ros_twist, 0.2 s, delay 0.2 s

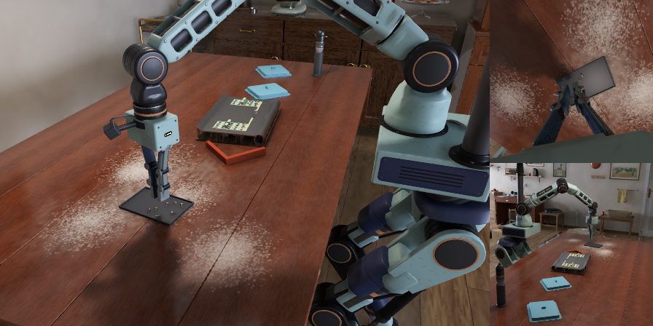R 533 303 71, 2 -1 -100, 94 -34 2, 10. Base. Camera 108 933 554, 30 -82 -49, -94 -34 0

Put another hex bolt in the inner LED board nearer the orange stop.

twist: {linear: {x: -0.019, y: -0.010, z: 0.001}, angular: {x: -0.02, y: 0.03, z: 1.34}}
gripper: {position: 0.010}
cmd_vel: {linear: {x: 0.000, y: 0.000}, angular: {z: 0.00}}
